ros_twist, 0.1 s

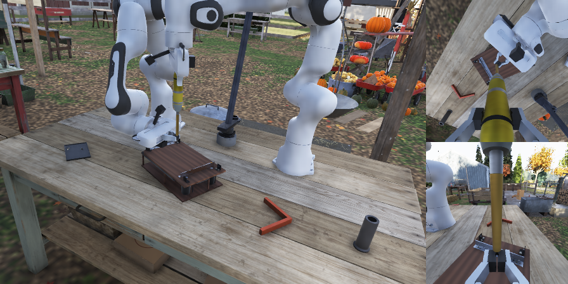R 439 -26 187, 0 100 0, 100 0 0, 2. L 438 -19 401, 0 2 -100, -75 -66 -1, 34. Camera 1263 511 648, -82 -38 -43, -45 89 8

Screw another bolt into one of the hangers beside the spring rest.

right_twist: {linear: {x: 0.000, y: 0.000, z: 0.000}, angular: {x: 0.00, y: 0.00, z: 0.00}}
right_gripper: {position: 0.000}
left_twist: {linear: {x: 0.000, y: 0.000, z: 0.000}, angular: {x: 0.00, y: 0.00, z: 0.00}}
left_gripper: {position: 0.000}
